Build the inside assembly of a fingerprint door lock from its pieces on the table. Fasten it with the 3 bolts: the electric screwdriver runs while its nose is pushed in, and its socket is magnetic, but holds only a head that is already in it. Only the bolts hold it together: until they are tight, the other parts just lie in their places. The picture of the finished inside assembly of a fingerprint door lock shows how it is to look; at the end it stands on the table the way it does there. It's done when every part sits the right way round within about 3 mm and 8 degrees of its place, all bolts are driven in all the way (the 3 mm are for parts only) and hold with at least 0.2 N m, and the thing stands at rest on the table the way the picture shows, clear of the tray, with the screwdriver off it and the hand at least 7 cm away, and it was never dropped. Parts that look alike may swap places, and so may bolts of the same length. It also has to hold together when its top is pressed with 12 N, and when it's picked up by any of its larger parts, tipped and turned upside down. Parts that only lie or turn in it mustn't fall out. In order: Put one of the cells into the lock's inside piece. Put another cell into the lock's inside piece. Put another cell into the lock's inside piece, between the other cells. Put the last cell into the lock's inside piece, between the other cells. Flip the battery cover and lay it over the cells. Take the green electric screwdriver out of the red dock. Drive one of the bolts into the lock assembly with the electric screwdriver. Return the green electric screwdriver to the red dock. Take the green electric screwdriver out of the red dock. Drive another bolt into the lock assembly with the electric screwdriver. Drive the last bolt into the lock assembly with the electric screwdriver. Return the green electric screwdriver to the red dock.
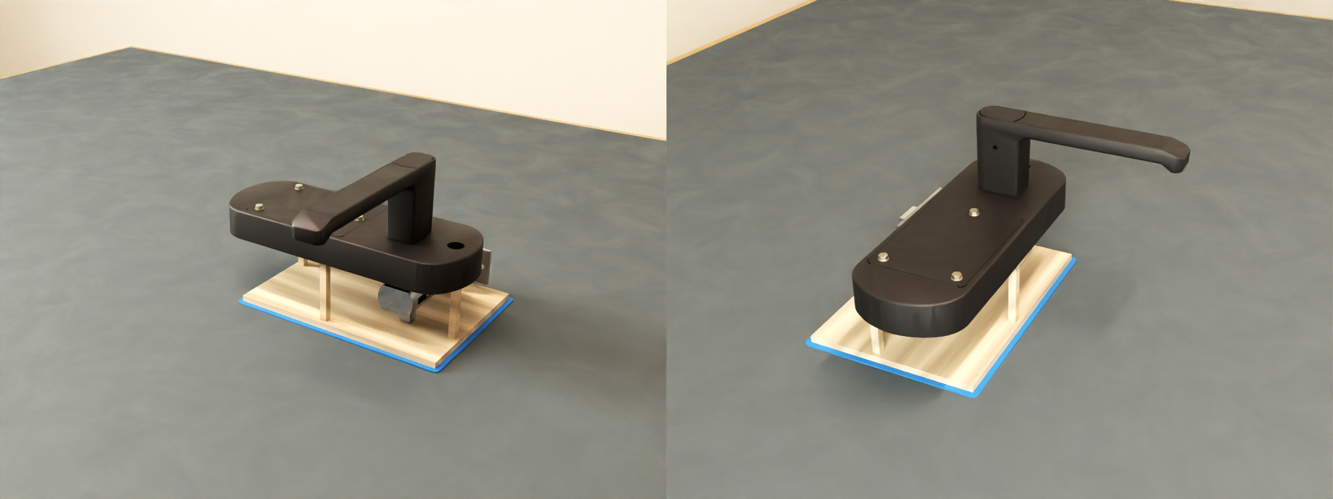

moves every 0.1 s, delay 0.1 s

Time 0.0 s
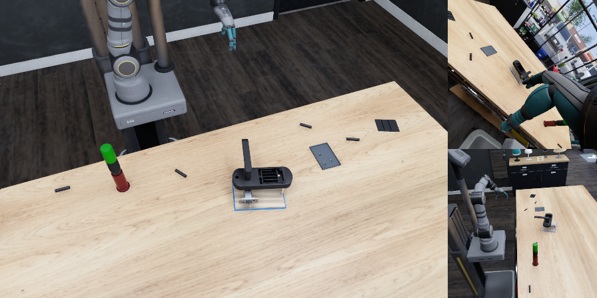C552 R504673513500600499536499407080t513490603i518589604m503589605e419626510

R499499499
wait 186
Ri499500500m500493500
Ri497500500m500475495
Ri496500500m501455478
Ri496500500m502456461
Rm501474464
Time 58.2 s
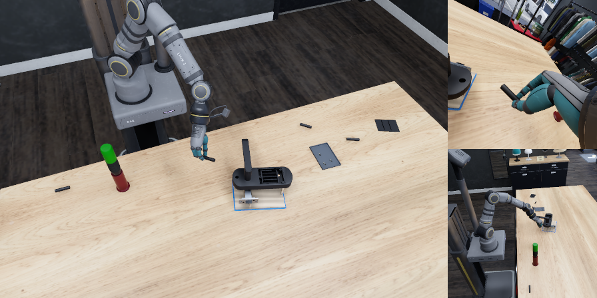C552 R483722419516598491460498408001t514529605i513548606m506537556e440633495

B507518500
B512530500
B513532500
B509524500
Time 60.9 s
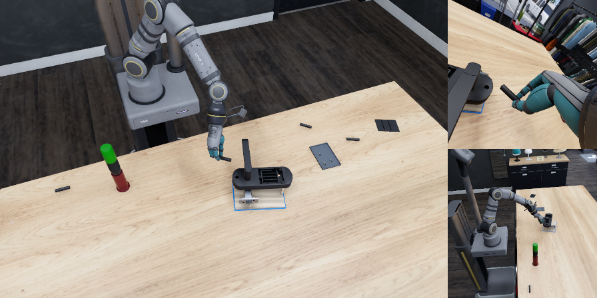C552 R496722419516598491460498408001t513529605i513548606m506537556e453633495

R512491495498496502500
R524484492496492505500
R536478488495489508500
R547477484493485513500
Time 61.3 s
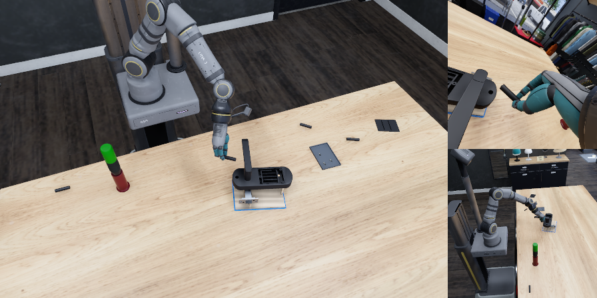C552 R502718417513599489465494406001t513529605i513548606m506537556e454634495

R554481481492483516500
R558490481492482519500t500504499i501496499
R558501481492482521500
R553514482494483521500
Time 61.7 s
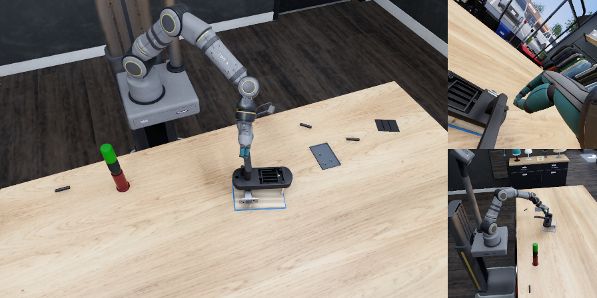C552 R520712411495598482487481403000t514534603i514544605m506537556e464642491

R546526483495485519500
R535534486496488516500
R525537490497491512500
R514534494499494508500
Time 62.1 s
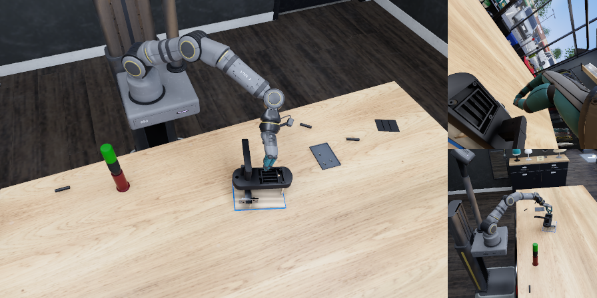C552 R535721405477594474509475403000t513534603i514544605m505537556e477661485

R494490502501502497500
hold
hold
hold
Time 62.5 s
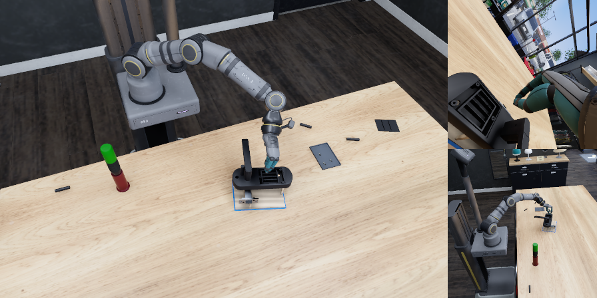C552 R534720405477594474508476403000t513534603i514544605m505537556e478663484

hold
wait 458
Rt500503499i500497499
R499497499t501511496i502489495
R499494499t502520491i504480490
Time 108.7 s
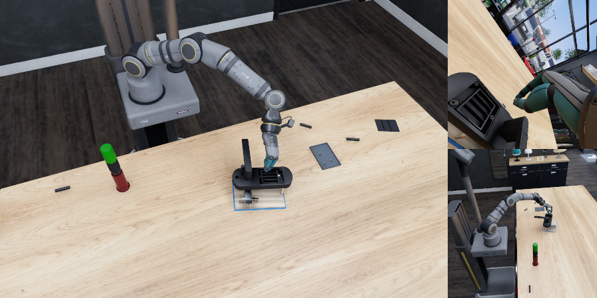C552 R534720405477594475508476403000t513534603i514543604m505537556e478662484

R497488499500499498500t503524487i505476485m500501499
R495482498501498496500i503477486m500501498
R491477496502496492500t504518491i504482490m500500499
R487475494503494487500t504503498i501497497m500499504
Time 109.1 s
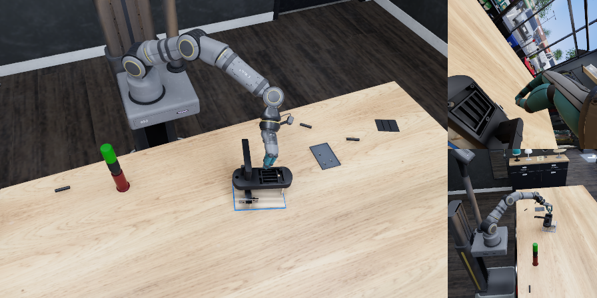C552 R533716405481595475509476403000t510537602i515541604m505538555e477659484

R481478493505492481500t503488502i498512501m500500505
R476482493507491476500t503485502i498515501m500499504
R472489494508493473500t501487502i498513502m500500502
R470496496509495471500m500500502
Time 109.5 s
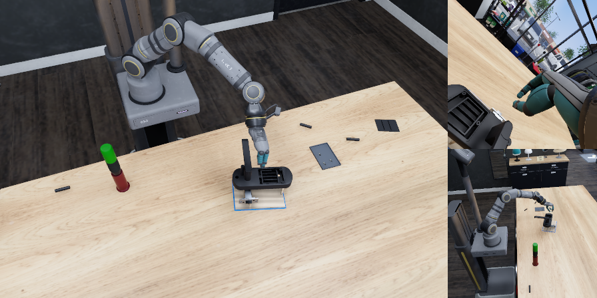C552 R528709402505598480513479403005t513526604i513553605m506536559e467646486

R468502499509497470500
R466505501509499470500m500500502
R466508504508500470500
R466510506508502470500m500500502
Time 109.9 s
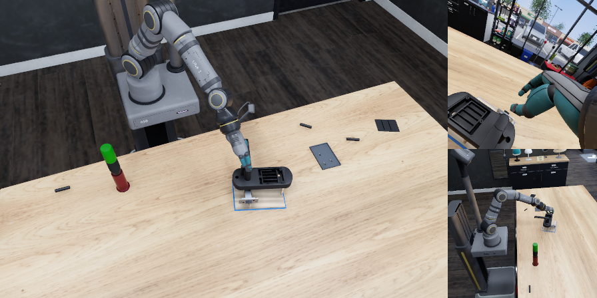C552 R518710403540591491510486401013t513521604i513557606m506537561e453636486

R467513509507503470500
R467515511507504471500
R469517512506505471500
R471519513505505472500
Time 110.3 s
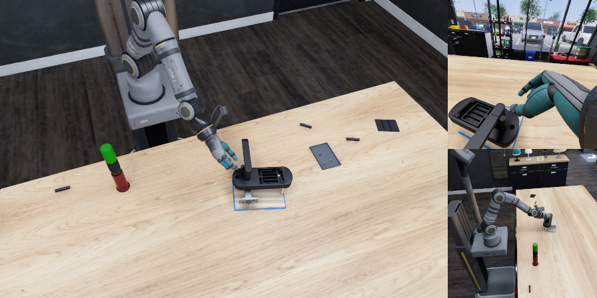C552 R508714406569572495502492400013t513521604i513557606m506537563e445632485

R475520512503506472500
R479522511502506473500
R487522510501505475500
R495521508500504478500e521524475
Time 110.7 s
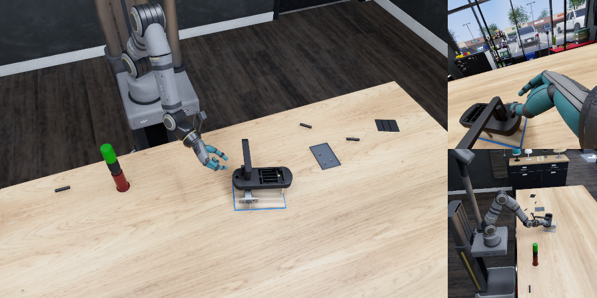C552 R500721410588546492493497400013t513521604i513557606m506537563e445634480

R503518505499504483500
R509515503499503488500
R511510500499502492500
R510507499
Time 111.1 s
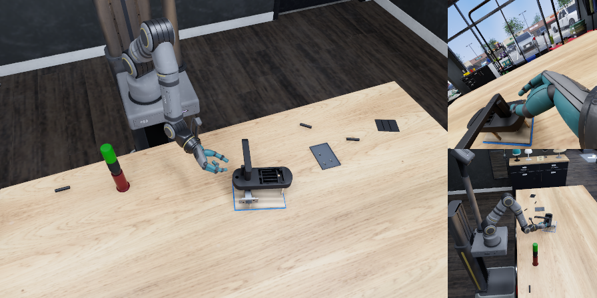C552 R502727412595528488488498401013t513521604i513557606m506537563e451642472

R507503499
hold
hold
hold
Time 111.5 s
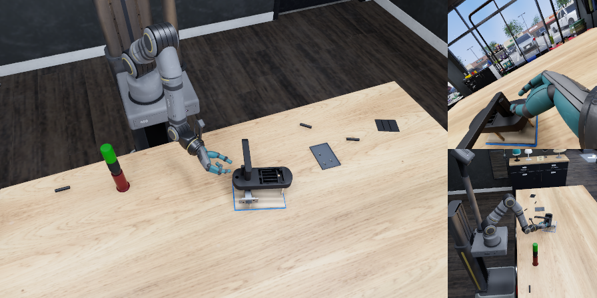C552 R505728412596526487487498401013t513521604i513557606m506537563e454645470

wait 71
R501500499
R504501499
R508502499
R511503499
R513504499
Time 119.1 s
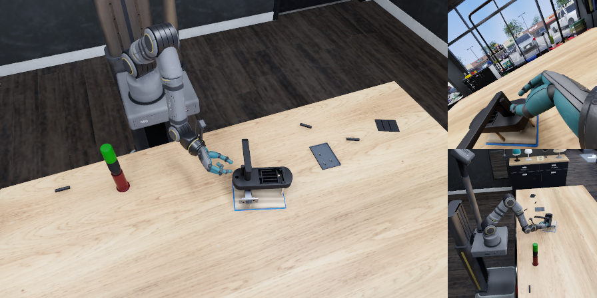C552 R506728412596526487487498401013t513521604i513557606m506537563e454645470

R513504499501500501500
R511504499
R510503499
R509503499
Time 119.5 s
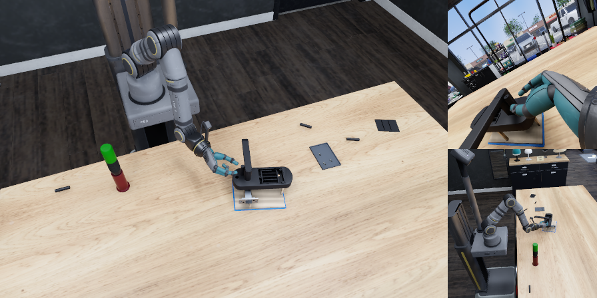C552 R510730411596527488488499401013t513521604i513557606m506537563e456647470

R508502498
R508502498
R507501498
R506501499
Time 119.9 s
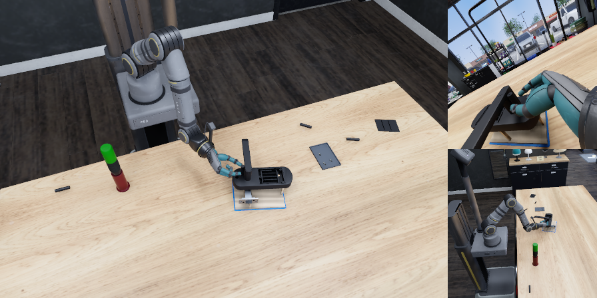C552 R513731411596527488487499401013t513521604i513557606m506537563e458648470

hold
R501500500
hold
hold
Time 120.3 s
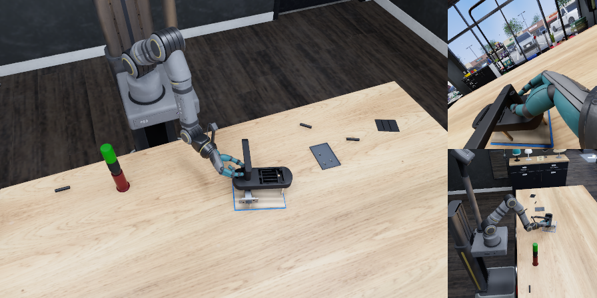C552 R515731411596527488488499401013t513521604i513557606m506537563e458649470

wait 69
Rt500505500i500494500
hold
Ri501494500
Rt500504500i501493500
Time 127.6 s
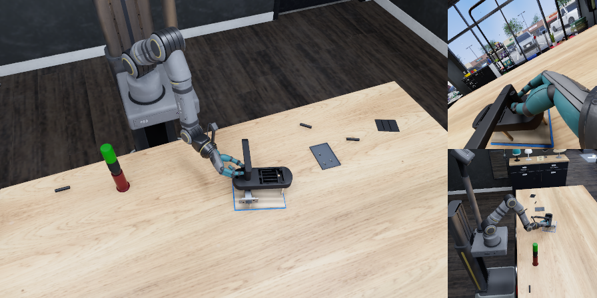C552 R515731411596527488487499401007t513525604i513552606m506537563e458649470

Rt500504500i501494500
Rt500504500i501493499
Rt500502499i500496498m500500499
Rt500505498i501493497m500500498
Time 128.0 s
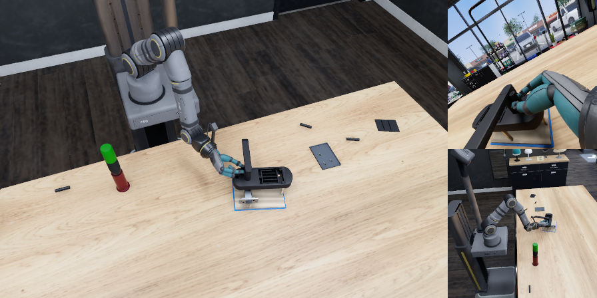C552 R515731411596527488487499401003t513527605i514548606m506537563e458649470

Ri501494498m500500497
Rt501507498
Rm500500497
hold
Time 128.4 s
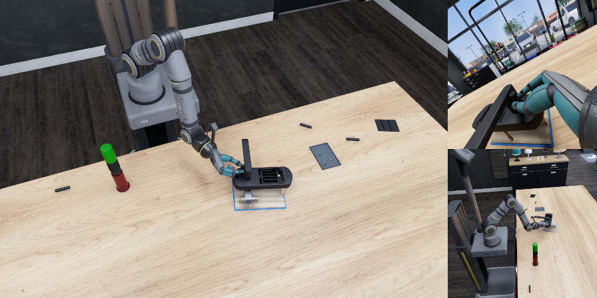C552 R515731411596527488487499401002t513527604i514547606m506537560e458649470

Ri501494498m500500497
hold
Rm500500498
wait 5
R498499500
R495497500
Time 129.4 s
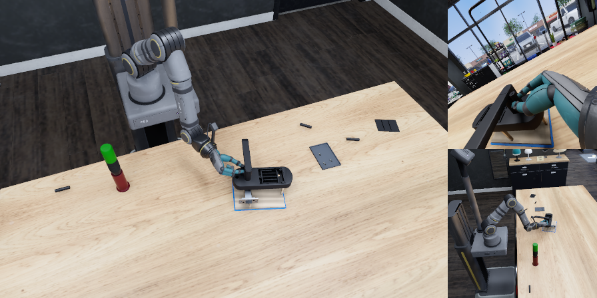C552 R515731411596527488487499401002t513527604i514547606m506537556e458649470

R491496501
R486494501
R481493502501500501500
R476493500502499504500
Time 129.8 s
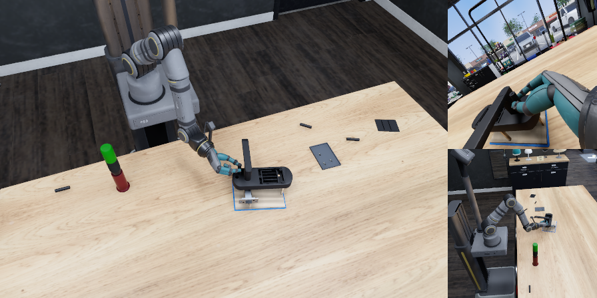C552 R512730411595527488487499401002t513527604i514547606m506537556e457647470

R472494499504499509500
R471498495506499515500
R472502493508499521500
R476507490509498526500
